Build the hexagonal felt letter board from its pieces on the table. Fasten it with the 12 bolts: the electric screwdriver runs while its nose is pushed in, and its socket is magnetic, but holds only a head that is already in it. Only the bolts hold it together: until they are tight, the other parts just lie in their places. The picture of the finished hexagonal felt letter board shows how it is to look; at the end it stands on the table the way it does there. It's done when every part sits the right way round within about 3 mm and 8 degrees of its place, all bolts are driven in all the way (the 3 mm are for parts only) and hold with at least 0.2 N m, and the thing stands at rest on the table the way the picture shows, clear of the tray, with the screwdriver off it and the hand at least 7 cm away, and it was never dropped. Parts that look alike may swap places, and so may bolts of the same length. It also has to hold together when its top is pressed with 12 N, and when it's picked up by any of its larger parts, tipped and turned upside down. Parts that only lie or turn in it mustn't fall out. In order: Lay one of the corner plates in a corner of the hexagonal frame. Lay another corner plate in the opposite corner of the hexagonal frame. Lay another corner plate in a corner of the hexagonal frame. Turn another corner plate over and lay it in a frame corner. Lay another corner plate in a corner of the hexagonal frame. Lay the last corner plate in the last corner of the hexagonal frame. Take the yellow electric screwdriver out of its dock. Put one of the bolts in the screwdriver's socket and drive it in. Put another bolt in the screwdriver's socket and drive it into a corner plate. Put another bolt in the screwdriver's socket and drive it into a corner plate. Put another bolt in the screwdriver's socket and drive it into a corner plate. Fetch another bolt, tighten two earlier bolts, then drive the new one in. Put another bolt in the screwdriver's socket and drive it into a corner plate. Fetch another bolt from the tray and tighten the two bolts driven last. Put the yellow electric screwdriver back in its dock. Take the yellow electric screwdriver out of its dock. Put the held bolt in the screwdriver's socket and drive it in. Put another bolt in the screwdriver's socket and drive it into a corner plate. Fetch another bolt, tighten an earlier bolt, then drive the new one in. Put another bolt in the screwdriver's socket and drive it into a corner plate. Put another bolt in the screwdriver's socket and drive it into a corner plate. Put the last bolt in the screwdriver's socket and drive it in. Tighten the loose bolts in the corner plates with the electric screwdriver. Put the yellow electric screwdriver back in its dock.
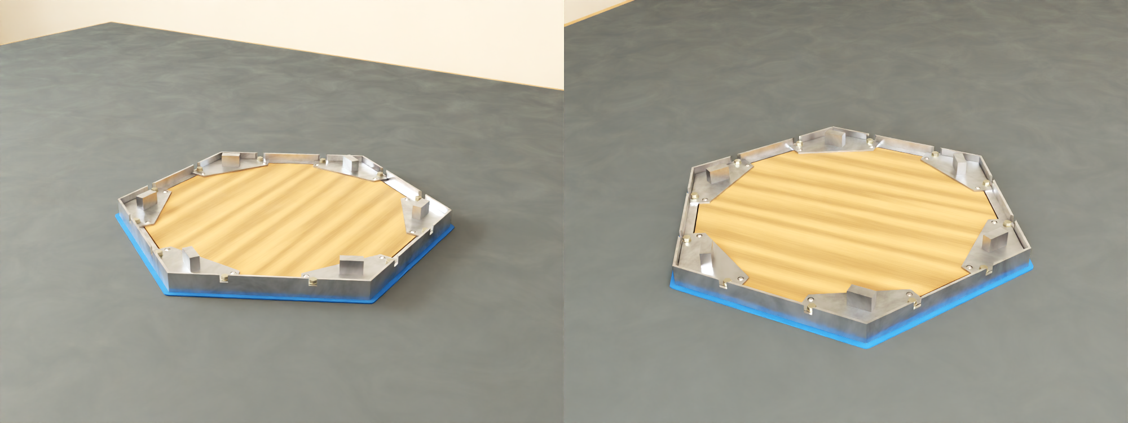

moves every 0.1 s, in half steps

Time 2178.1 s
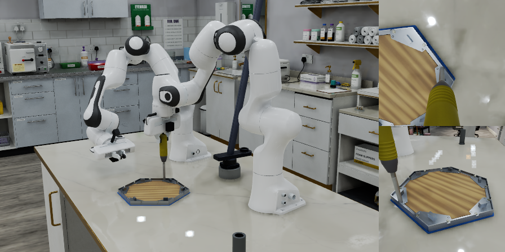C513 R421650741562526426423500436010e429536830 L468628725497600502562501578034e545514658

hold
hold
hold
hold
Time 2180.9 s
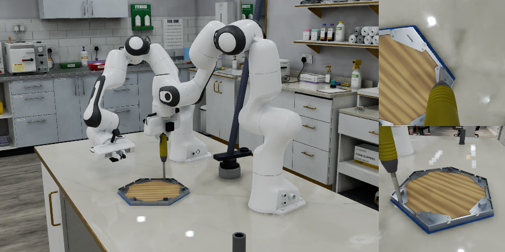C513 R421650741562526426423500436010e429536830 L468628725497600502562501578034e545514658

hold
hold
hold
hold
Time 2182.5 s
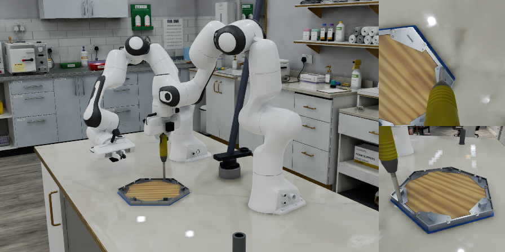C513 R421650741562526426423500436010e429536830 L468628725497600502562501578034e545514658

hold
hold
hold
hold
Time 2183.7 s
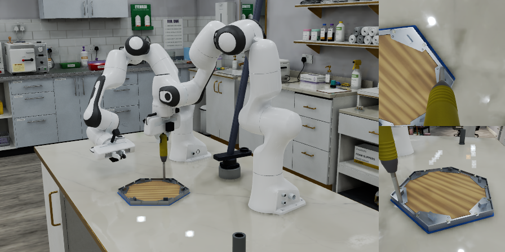C513 R421650741562526426423500436010e429536830 L468628725497600502562501578034e545514658

hold
hold
hold
hold
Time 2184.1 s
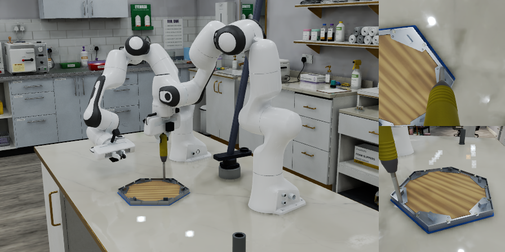C513 R421650741562526426423500436010e429536830 L468628725497600502562501578034e545514658

hold
hold
hold
hold
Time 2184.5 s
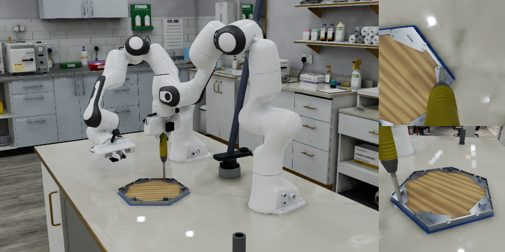C513 R421650741562526426423500436010e429536830 L468628725497600502562501578034e545514658

hold
hold
L500506500
L500512500
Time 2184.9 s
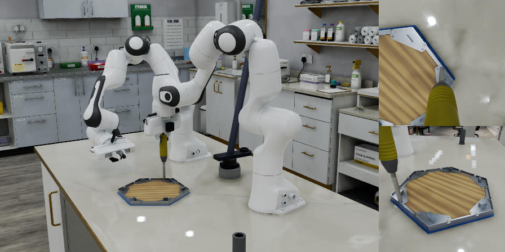C513 R421650741562526426423500436010e430536830 L468628725497600502562501578034e544514658

L500508500
L500498500
L501494498
hold
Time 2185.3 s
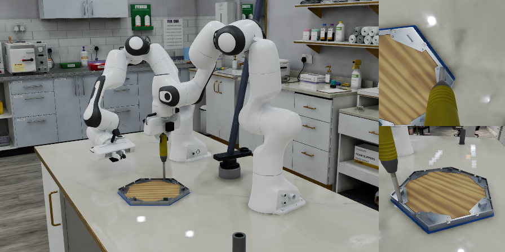C513 R421650741562526426423500436010e429536830 L468628725497600502562501578034e545514658

L500500500
hold
hold
hold
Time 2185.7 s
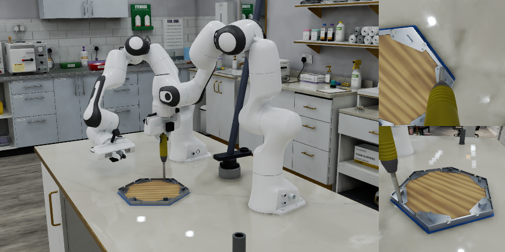C513 R421650741562526426423500436010e429536830 L468628725497600502562501578034e545514658

hold
hold
hold
hold
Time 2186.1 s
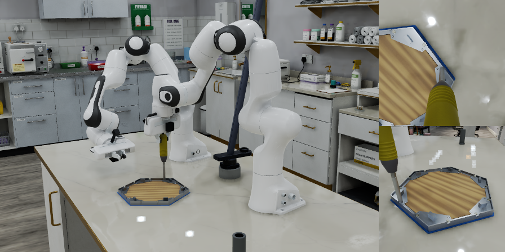C513 R421650741562526426423500436010e430536830 L468628724497600502562501578034e545514658

hold
hold
hold
hold
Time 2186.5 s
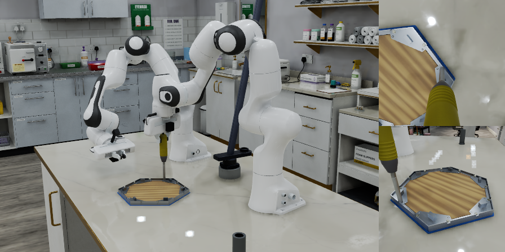C513 R421650741562526426423500436010e430536830 L468628725497600502562501578034e545514658

hold
hold
hold
hold
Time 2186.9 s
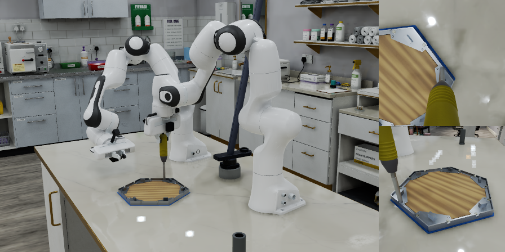C513 R421650741562526426423500436010e430536830 L468628725497600502562501578034e545514658

hold
hold
hold
hold
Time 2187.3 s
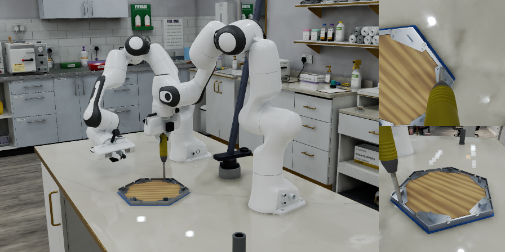C513 R421650741562526426423500436010e430536830 L468628724497600502562501578034e545514658

hold
hold
hold
hold
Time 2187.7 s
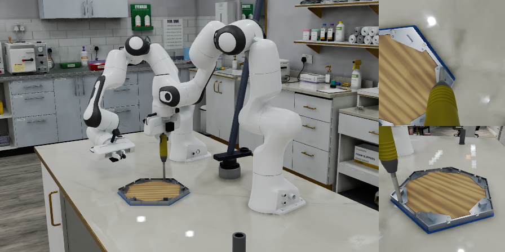C513 R421650741562526426423500436010e430536830 L468628725497600502562501578034e545514658

hold
hold
L500506500
L500512500
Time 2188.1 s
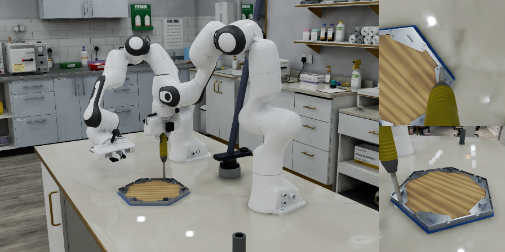C513 R421650741562526426423500436010e430536830 L468628725497600502562501578034e544514658

L500506500
L500496500
hold
L500500500
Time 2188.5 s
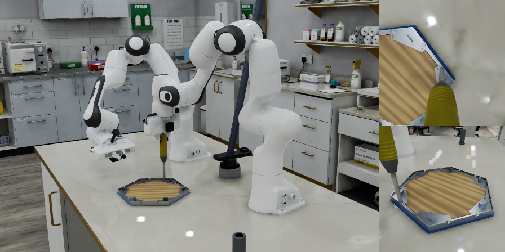C513 R421650741562526426423500436010e429536830 L468628725497600501562501578034e544514658

L500500500
hold
L500500500
hold
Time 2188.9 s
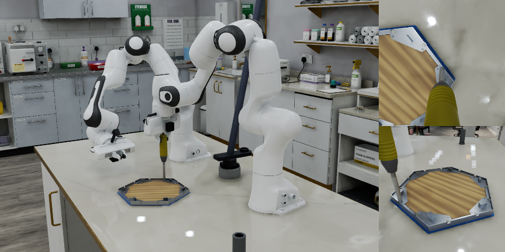C513 R421650741562526426423500436010e429536830 L468628725497600502562501578034e545514658

hold
hold
hold
hold
